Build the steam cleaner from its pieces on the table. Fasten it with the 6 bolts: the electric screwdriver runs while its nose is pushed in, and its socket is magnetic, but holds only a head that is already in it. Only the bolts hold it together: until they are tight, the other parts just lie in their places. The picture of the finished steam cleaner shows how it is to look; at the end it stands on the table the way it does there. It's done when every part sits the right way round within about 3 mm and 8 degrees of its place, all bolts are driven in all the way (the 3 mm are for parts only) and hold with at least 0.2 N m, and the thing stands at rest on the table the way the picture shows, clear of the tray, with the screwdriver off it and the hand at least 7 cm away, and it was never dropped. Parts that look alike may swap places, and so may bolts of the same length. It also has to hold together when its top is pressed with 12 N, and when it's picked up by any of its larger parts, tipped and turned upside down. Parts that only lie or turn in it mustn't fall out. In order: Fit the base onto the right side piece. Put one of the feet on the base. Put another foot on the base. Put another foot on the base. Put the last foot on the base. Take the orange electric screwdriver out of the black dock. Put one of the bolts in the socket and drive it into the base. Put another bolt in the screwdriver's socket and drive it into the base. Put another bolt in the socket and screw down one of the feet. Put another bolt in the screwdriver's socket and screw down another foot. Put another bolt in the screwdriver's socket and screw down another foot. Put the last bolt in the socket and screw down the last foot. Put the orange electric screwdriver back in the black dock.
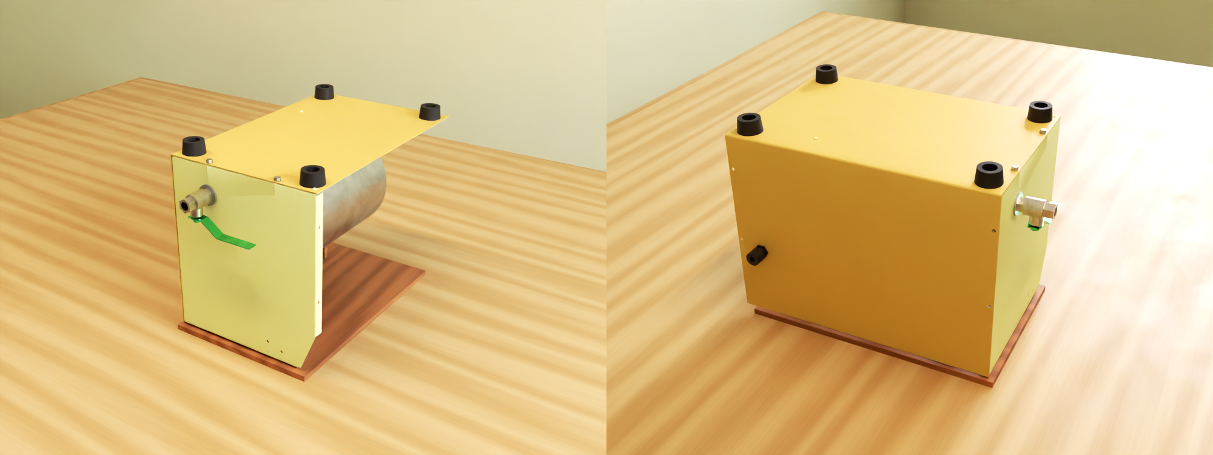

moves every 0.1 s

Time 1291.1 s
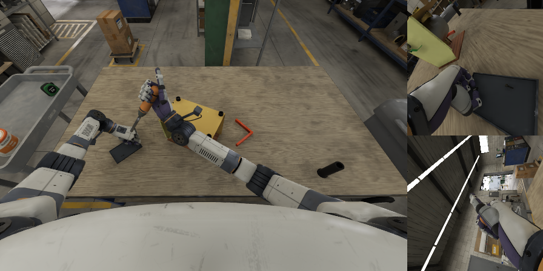C558 R447579347433426493485504599000t566595579i521535571m505531565r489528563l472541573e550627283 L402685350504600500400504506003t518466606i518440608m506457574r490460566l479461559e396608285 E500558

hold
Lt500501501
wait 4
Lt500502502
L500501499
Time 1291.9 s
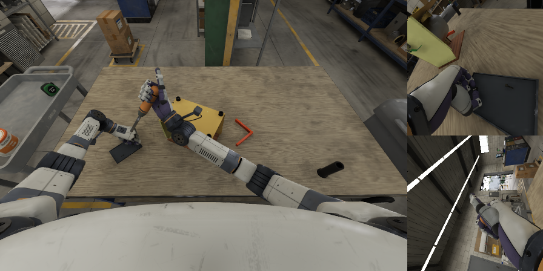C558 R447579347433426493485504599000t566595579i521535571m505531565r489528563l472541573e550627283 L402685350504600500400504506003t518466606i518440607m506457574r490460566l479461559e396608285 E500558

Lt500499501i500502500
L500502499t500498499i500502499m500500499r500500499
Lt501495498i501504498m500500497r500500497l500500498
Lt501494498i501505498m500500497l501500497
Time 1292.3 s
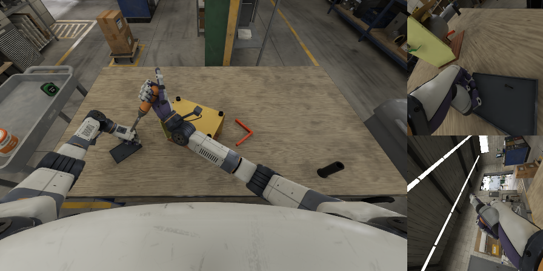C558 R447579347433426493485504599000t566595579i521535571m505531565r489528563l472541573e550627283 L402686350504600500400504506000t518463604i519443606m506457572r491460564l478461558e396608285 E500558

Lm500500497r500500497
Li500503499m500500497r500500497l501499498
L500501500t500498500i500502500m500500497l500500498
Li500502500m500500497r500500497l500500498
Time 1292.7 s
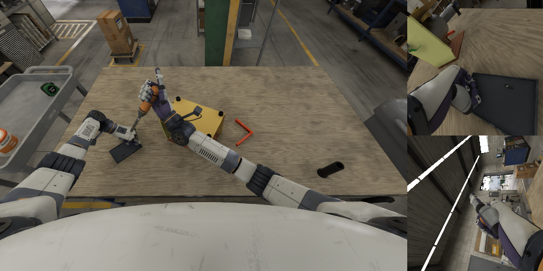C558 R447579347433426493485504599000t566595579i521535571m505531565r489528563l472541573e550627283 L402686350504600500400504506000t518460604i519445605m506457569r491460561l479460555e396608285 E500558

L500502500t500497500i501503500m500500497l500500498
Lt500497499m500500497r499500497l500499498
Lm500500497l500499498
Lt500498500i500502500m500499498r500499498l500499498
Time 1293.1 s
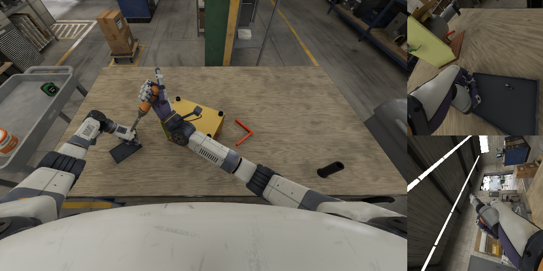C558 R447579347433426493485504599000t566595579i521535571m505531565r489528563l472541573e550627283 L402686350505600500400505506000t518459604i520446606m506457565r490460558l479459552e396608286 E500558

Lt500498499i500503499
Lt500497499m500499499r500499499l500499499
Li500504499m500499499r499499499
Lt500496499
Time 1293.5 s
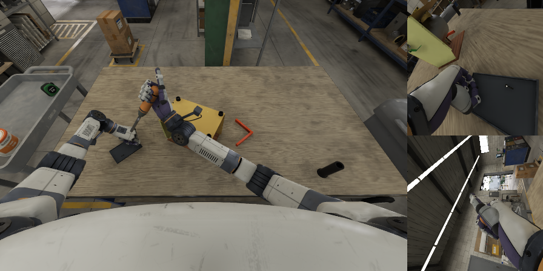C558 R447579347433426493485504599000t566595579i521535571m505531565r489528563l472541573e550627283 L402686350505600500400505506000t518459605i519446606m506455563r490459557l478458551e396608286 E500558

Lr500498499
hold
Lt500496498
hold
hold
